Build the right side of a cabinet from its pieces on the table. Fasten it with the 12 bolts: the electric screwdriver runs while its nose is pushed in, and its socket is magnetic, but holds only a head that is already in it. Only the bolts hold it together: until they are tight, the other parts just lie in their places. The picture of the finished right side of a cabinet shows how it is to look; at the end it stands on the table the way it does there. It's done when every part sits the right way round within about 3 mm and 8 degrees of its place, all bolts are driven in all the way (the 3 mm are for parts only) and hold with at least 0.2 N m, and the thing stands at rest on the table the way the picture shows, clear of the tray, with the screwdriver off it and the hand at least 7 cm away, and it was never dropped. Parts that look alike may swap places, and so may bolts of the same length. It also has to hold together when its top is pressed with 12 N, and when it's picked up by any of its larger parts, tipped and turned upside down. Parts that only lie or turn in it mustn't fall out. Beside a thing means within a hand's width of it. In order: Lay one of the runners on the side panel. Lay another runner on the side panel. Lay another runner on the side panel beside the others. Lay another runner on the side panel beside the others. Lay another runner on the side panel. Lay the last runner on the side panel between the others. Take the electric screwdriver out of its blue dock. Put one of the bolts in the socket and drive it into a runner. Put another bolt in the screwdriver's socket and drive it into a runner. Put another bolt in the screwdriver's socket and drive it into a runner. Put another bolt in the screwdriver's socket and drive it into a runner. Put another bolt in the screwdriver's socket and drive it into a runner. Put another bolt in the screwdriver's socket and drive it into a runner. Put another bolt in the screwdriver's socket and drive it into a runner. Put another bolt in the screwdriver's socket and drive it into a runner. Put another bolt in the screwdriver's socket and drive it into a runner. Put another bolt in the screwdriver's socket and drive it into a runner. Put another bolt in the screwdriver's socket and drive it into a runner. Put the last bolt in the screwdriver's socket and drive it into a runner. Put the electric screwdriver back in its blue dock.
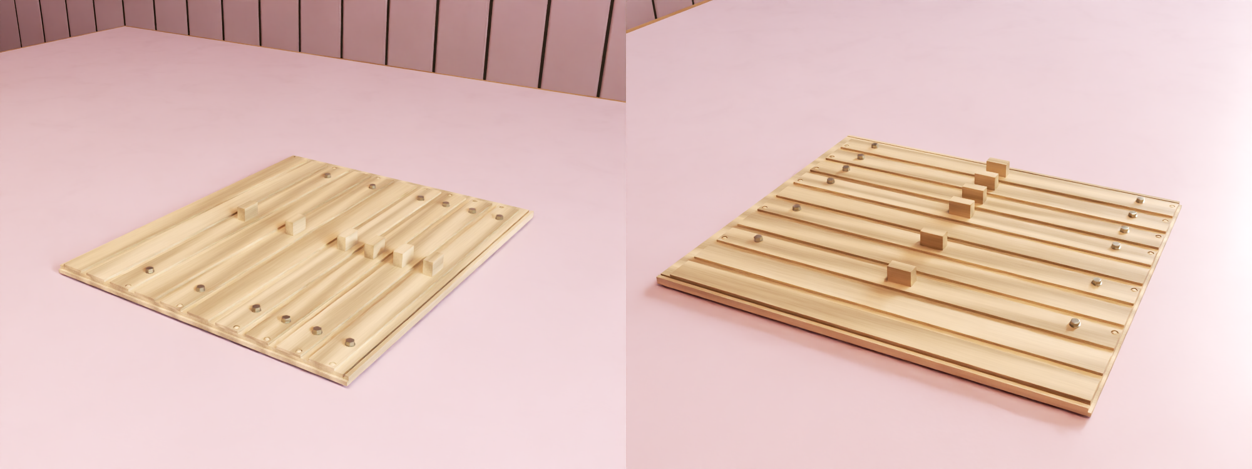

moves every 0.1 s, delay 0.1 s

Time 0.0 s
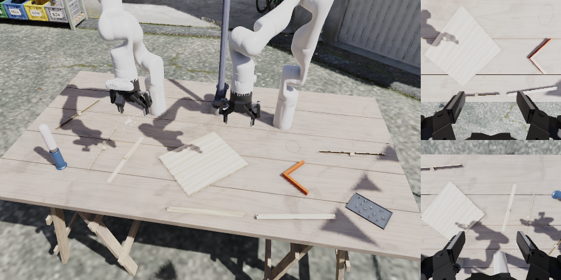C543 R427679475499600500401499515085e401589549 L523685468500600501599500484085e584588516

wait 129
R499501500500501500460 L500500500500500500460
R498502502500502500460 L502502498500500500460
R495506504500505499460 L505505495501500500460
R488512508500509498466 L510509491502499500466
R480519512500515497500 L515513485502498500500
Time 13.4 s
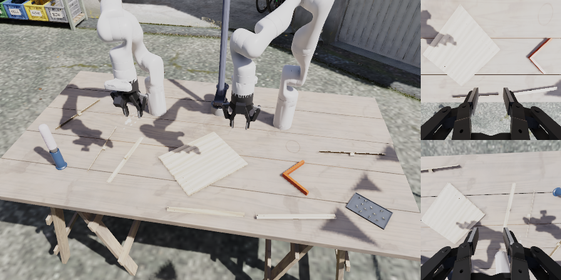C543 R424682477501600501403501523034e401588551 L526687466501600502599500485040e584589514

R474525516500522496500 L521518479503498500500
R470530520500527496500 L526524473504497500500
R466534522500529495500 L529528470504497500500
R464535523501530494500 L531529469504497500500
R463535524502531494500 L532528469504497500500
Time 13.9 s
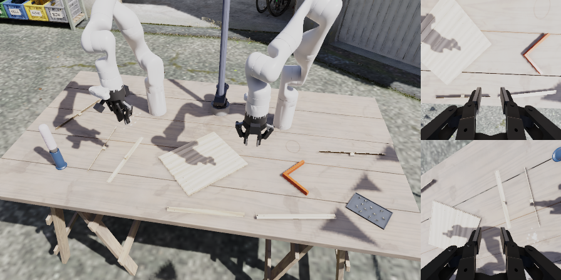C543 R408698487509600499424507565034e399586560 L539700453500600509599501489034e588595502

R464535524502531494500 L533527468504497500500
R463537524503531495500 L533528468504497500500
R463537523503530494500 L532529467504497500500
R465536523504530494500 L532530468505497499500
R466534522504530494500 L533529469505497499500
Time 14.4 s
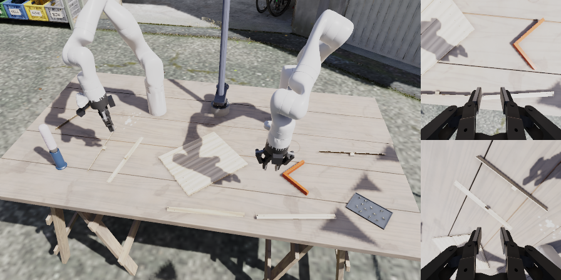C543 R388717499518598497472508596034e389589562 L556715436500598518600501495034e595607485

R469533521505528495500 L532530470504497500500
R471530520505525495500 L531528470503497499500
R477525516504520496500 L527528472504497499500
R482518511503515498500 L525524475504497499500
R489511506502509499500 L522520480
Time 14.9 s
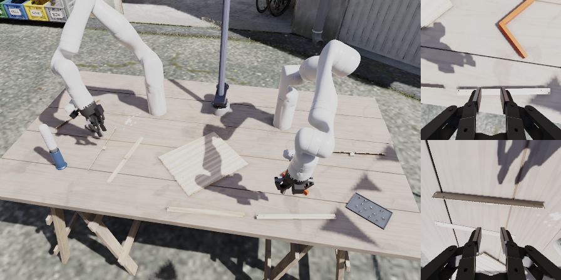C543 R375732509525597496514501599034e376596560 L572729421500597526600500500034e600625469

R494505503 L514514485501499500500
R498501501500501500500 L508508491
L505505496
hold
R500500500
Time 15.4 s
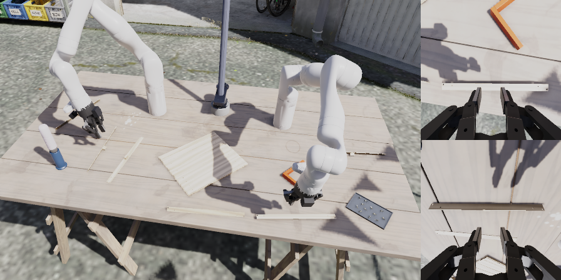C543 R373733510526596496517500598034e375596560 L576734416499596527600500501034e601630466

hold
hold
hold
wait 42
R501502499500501501511 L501502501499500500511
R502507498501501504500 L501507503496500500500
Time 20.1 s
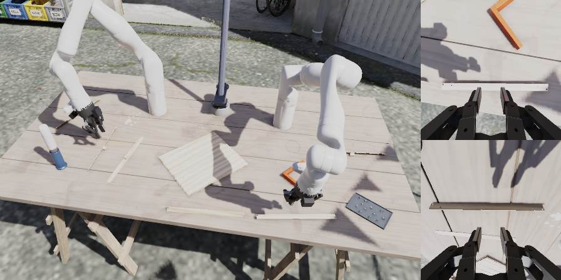C543 R373734509525597496518500598034e375596560 L576734416500596526600500501035e601630466

R504514497502501508500 L503514504493500500500
R506520496502501511500 L503520505490500500500e514483514
R507523495502501513500 L504523506487500500500e520484515
R507523495503501513500 L504523507486501500500e522486515
R506521495502501511500 L502522505489501500500
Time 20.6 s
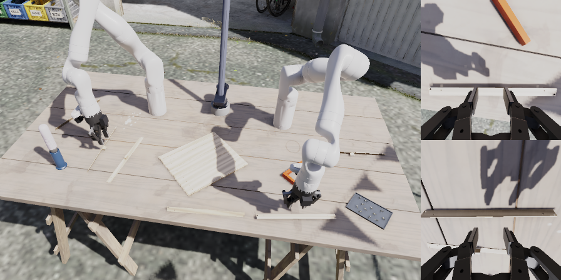C543 R376744507508600499520499598045e383596546 L578744419500600508600500501045e609623472

R504520496501500508500 L500522504493500500500
R501517498 L500517502496500500500
R499512500 L501512500
R496506502 L501505497
R495502501 L501501496
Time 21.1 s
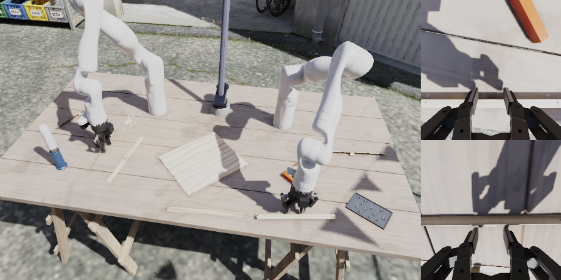C543 R376751506501600500520500598045e385599537 L578752420500600502600500501045e610623472

R494499502 L500496495
R494498502 L500494494
R493498502 L500492495
R493499501 L500490496
R494499500 L500485494501500500500
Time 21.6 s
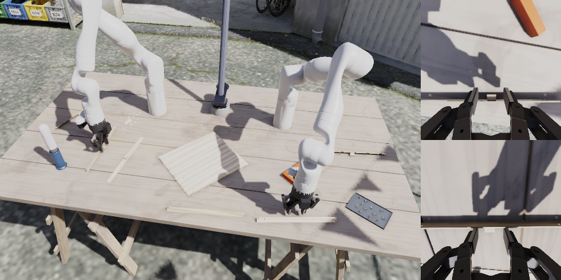C543 R373751507501600500520500598045e383599539 L578749417500600502600500500045e610623472

R493499501 L500480492504500500489
R494498501 L500479490507500500500
R496498501 L500482488510500500500
R498498500 L500485486511500500500
R498498500 L500485486511500500500
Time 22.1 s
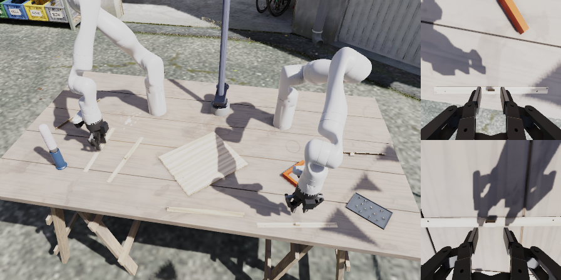C543 R370750508501600500520500598045e382599540 L579739411500599514600500501034e608629468

R498493500 L499486487510500500500
R498486500500500499500 L500488488509500500500
R497479500499501494489 L500493492507500500500
R495474500498501488500 L500498496504500500500
R493471501497500484500 L499501499
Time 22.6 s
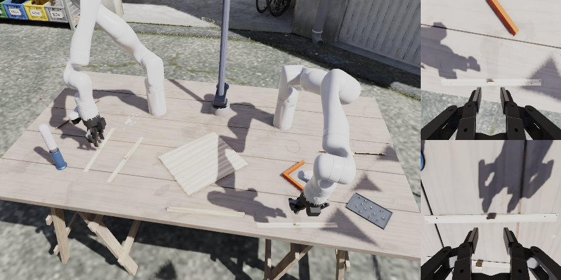C543 R369742508508600499521499598044e380597550 L579733406499596527600500501034e601641460

R494474500496499485500
R496482500497500487500
R498491500498500492500
R499497500499500496500
hold
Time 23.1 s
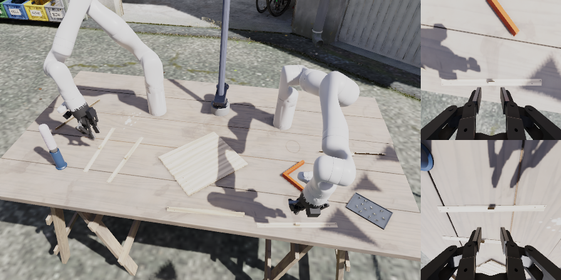C543 R367733508525597495520500598034e372598561 L578733406500596527600500501034e601642460

hold
hold
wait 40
R500502500 L500502500
R500505500 L501504500
R501511501 L500511500
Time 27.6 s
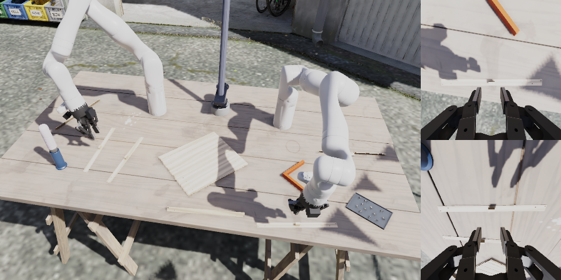C543 R367734508526596495520500598034e371599560 L578734406500596527600500501034e601642459

R500518500500499500500 L500519500
R500525500 L499526501
R500529500 L500529501
R501527501500499500500 L500526500
R501523500 L500523500
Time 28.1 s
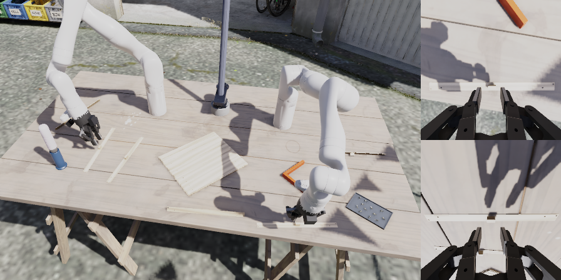C543 R367747508526596495519500598034e363606555 L578747407500596527600500501034e602647457

R500516500 L499516499
R500510500 L500511499
R499505500 L500506500
R500503500 L501502500
hold
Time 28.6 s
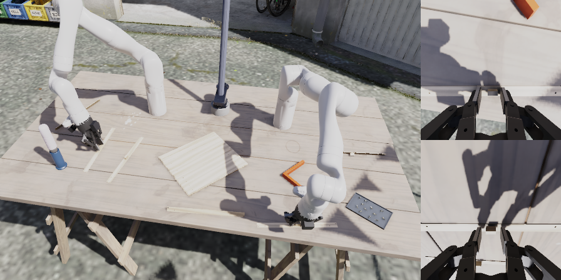C543 R367752508526596495518500598034e361609553 L578752407500596527600500501034e602650456

hold
R500500500500500500466 L500500500500500500466
L500500500
hold
hold
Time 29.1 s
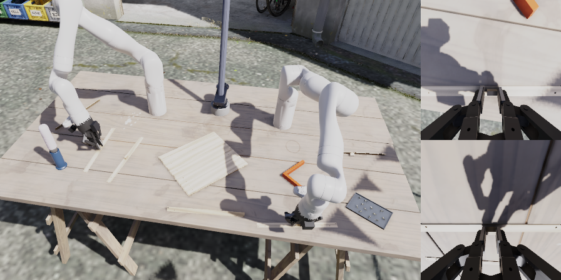C543 R367752508526596495518500598017e361609553 L578752406500596527600500501017e602649456

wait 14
L500499500
L500498500
L500493500
L499486500
L496479503500499500500
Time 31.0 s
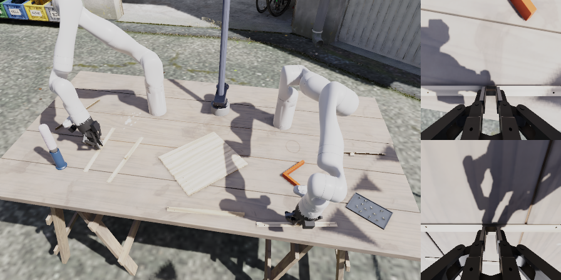C543 R367752508526596495518500598017e361609553 L578749407500596527600500501017e602648457

L491476507500498500500
L482478513500496500500
L474483519500494500500
L466490527500492499500
L460494531500490500500
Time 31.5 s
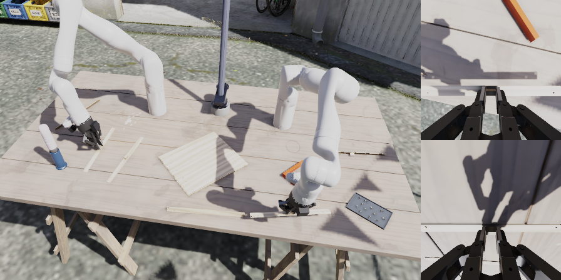C543 R367752508526596495518500598017e360609553 L568740415498596526600499510017e600636462

L456497534500490500500
L456500534500490500500
L454501534500490501500
L455502533500489501500
L456502533500489501500
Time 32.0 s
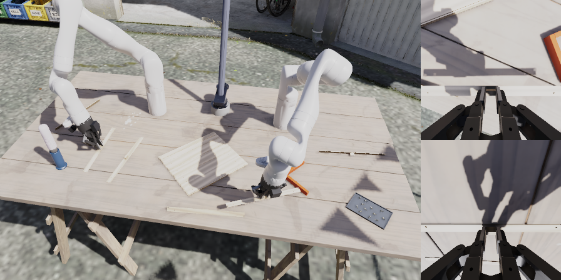C543 R367752508526596495518500598017e361609553 L544740433493597525596499529017e591625468

L457500533500490501500
L458500533500490501500
L457500534500490500500
L456501534500490500500
L456501533500490501500e473490512
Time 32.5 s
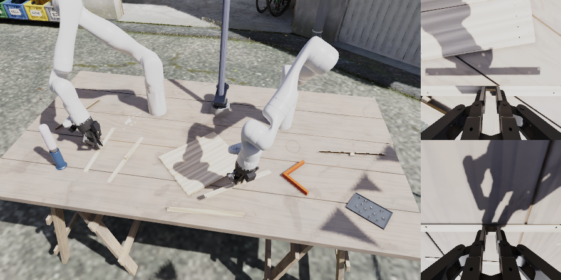C543 R367752508526596495518500598017e361609553 L521740450489597523589499546017e580618474

L462504528501491501500
L468505523500493501500
L478508517501495501500
L486508510500497501500
L494506504500498500500
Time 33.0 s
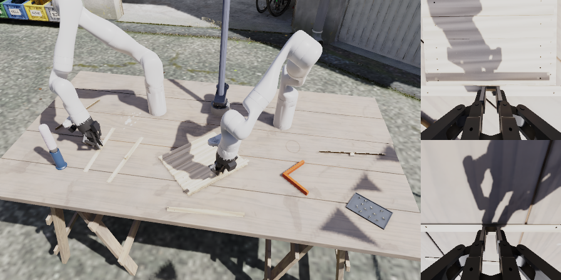C543 R367752508526596495518500598017e361609553 L507743461486596523583499556017e570617477

L497504502
hold
hold
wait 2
L500500499
hold
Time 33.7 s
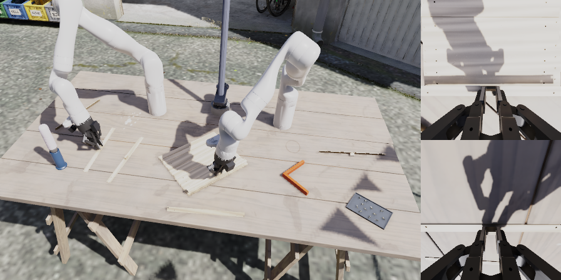C543 R367752508526596495518500598017e361609553 L506744462485596522582499557017e569617477

hold
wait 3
L499501502
L498502504
L496506506
L495509506500499501500
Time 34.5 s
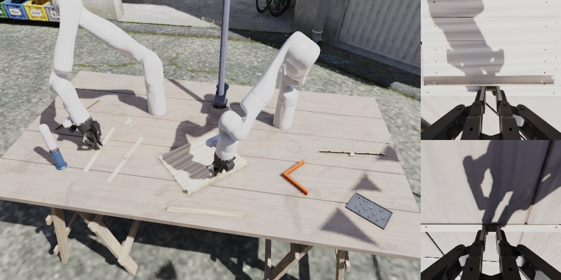C543 R367752508526596495518500598017e361609553 L505745463485596522582499557017e568618477

L497509505
L499506502
L499503500
hold
hold
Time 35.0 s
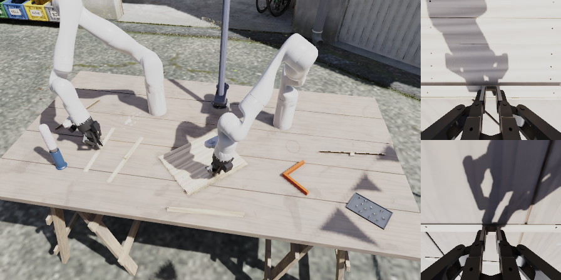C543 R367752508526596495518500598017e361609553 L504749464484596522582500557017e567619476

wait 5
L500501500
L500503500
L501504500
L501503500
hold
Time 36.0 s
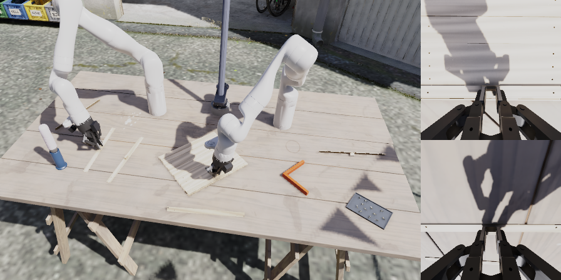C543 R367752508526596495518500598017e361609553 L504750464484596522582500557017e567619476

L500501499
hold
L500500499500500500515
L499500500500500500510
hold
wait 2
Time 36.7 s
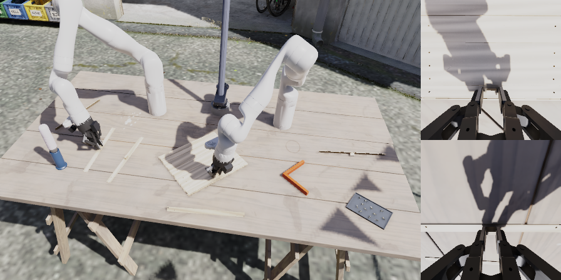C543 R367752508526596495518500598017e361609553 L504750464484596522582500557027e567620476

hold
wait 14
R500499500
R500498500 L500499500
R500495500 L501497500
R500490500 L501491499
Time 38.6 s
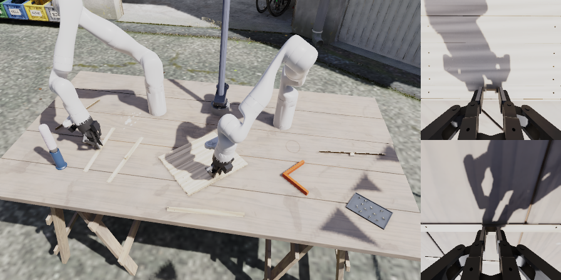C543 R367751508526596495518500598017e361608553 L504749464484596522582500557027e567619476

R501484499500499501500 L503486499500499499500
R505479497500497501500 L509481501500496499500
R513477495500493501500 L517480504499492498507
R523479491499488502500 L528483507499487497500
R533485489498484503500 L537487511500483496500
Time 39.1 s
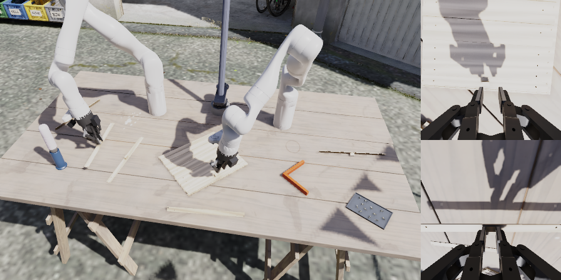C543 R373741506524597497508501600017e369602555 L511740466485597520575499566035e572611483

R542492488498480504500 L547492511499479495500
R548498488498477505500e528490480 L550495513499477495500
R551499486498475505500 L553497513499476495500
R551499484498474505500 L554498513499476495500
R551499484498474504500 L553497513498476496500
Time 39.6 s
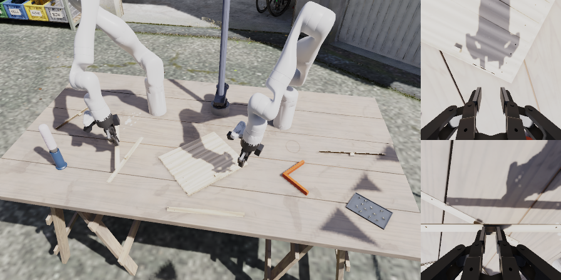C543 R397739499517599502467504594017e383597545 L537738472487598512542495591034e583598497

R552500485499474504500 L553497513498475496500
R552500485499475504500 L553497512498475496500
R553501485500474503500 L553498511498476497500
R552501485500474503500 L553499512498476498500
R551501485501474503500 L552499513498475498500
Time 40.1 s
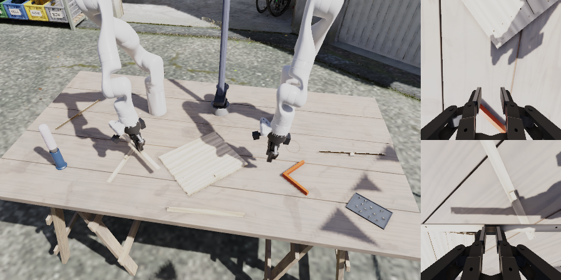C543 R425739490508599507427501568017e396599530 L565737478489599503497497600034e592589512

R550501484501475502500 L552497514498475498500
R550502484502474502500 L554496513497475498500
R551502483502474502500 L555497512497475499500
R552501484502474502500 L554498512497475500500e512495520
R551501485502475502500 L554498513498476500500
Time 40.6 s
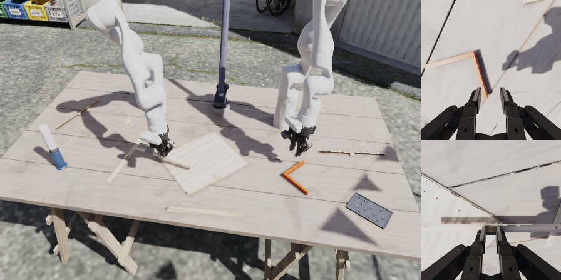C543 R452740482500599512404497527017e410607513 L593735485491599493453502588034e600585525

R550501485503475501500e535521471 L553498514498476500500
R550501485504474501500 L552499512497475500500
R550501484504474501500 L552499511496475501500
R551501484504475501500 L553499511497475502500
R550501484504475500500 L554499511497475502500
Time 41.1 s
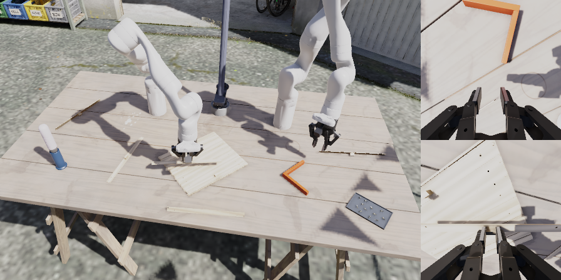C543 R479740474492598517402495480017e429620498 L621734491494599484419504558034e609584533

R548502484505476500500 L554499513497476502500
R545504485505478500500 L553499514496476503500
R538506488504481500500 L550499513496477503500
R529507491503486499500 L546499511497479503500
R518508494502491499500 L537498509497483503500
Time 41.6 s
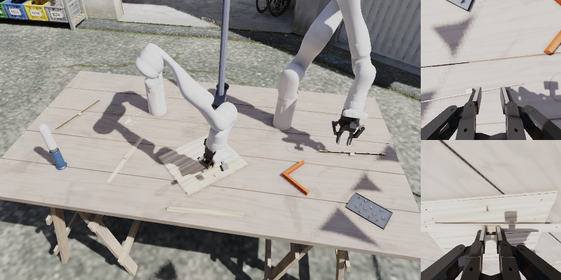C543 R501742467485597521416499446017e449637490 L648734497497597476402502519034e620586538

R509508496501495500500 L528499508498488502500
R504506499 L517499504499493501500
L509500501499496500500
hold
R500500500
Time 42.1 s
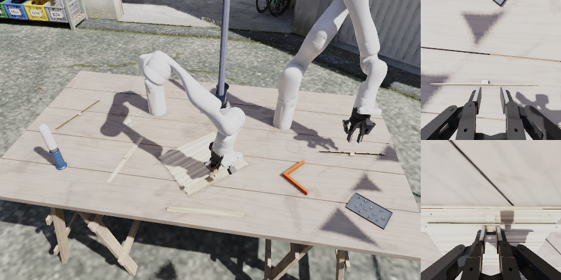C543 R503744466484596521419499442017e452641489 L657733500498596473400500506034e624588540

L500500500
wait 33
L500501499501500500511
R499501502 L502507497504500500500
R498502505 L504513495508500500500
R497505506 L506520492511500499500
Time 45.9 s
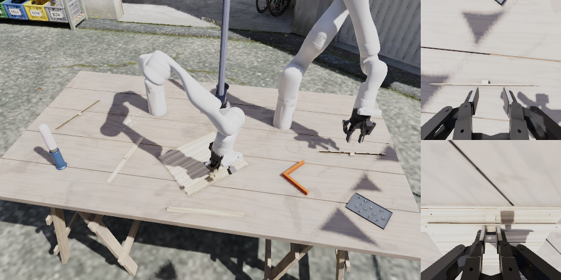C543 R503745467484596521419499442017e452640489 L657735499498597477400499506045e626589534

R496506505 L507524489513500499500
R495507505 L508526489514500499500
R497507503 L506525492511500499500
R500506502 L503523495508500499500
R500504500 L501517499
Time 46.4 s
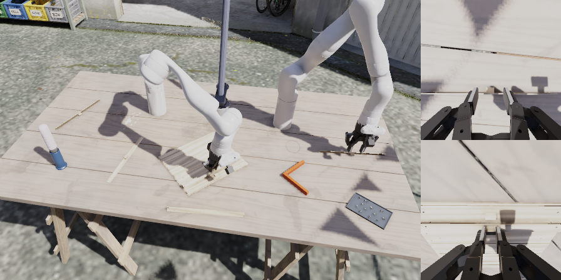C543 R501748469484596521418499442017e450640489 L660748495499600497400499505045e629599511

L500511501
L500505505
L500502506
L500499507
L500498507
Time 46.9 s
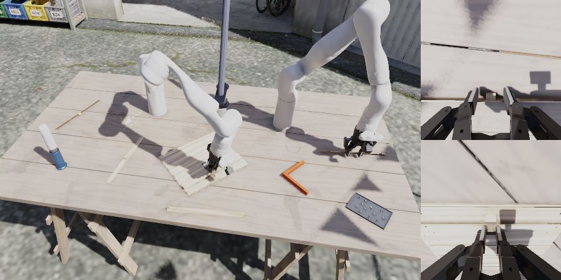C543 R501749469484596521418499442017e450640489 L661752496500600500400500506045e631600510

L500498507
L501498507
L501498507
L500498507
L500497506
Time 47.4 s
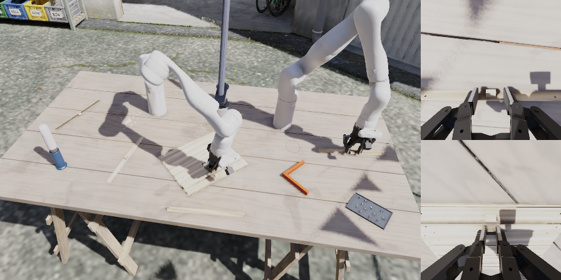C543 R501749469484596521419499442017e450640489 L661751500500600499400500506045e632599513

L500494505
L500488504499500500500
L500482503497500500489
L501477504492500501500
L500475505488500501500
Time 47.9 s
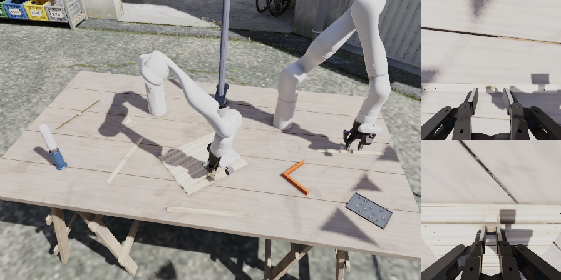C543 R501749469484596521419499442017e451640489 L661745502500600496400500506033e629594522

L500474507485499501500
R500500500 L500477505486500501500
L501482505489500501500
L501490502494500501500
hold
